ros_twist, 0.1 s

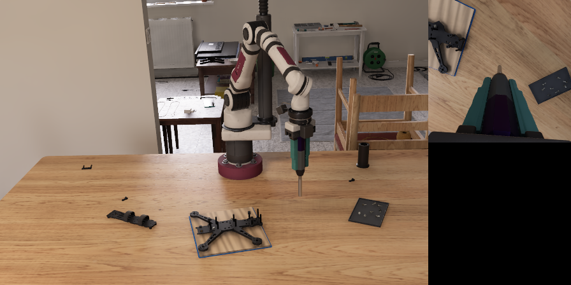R 363 198 195, -1 1 -100, -54 84 2, 28. Camera 1703 94 830, -92 -10 -38, -9 99 -6

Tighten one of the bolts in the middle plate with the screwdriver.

twist: {linear: {x: 0.067, y: -0.212, z: -0.003}, angular: {x: -0.06, y: -0.06, z: -0.61}}
gripper: {position: 0.000}
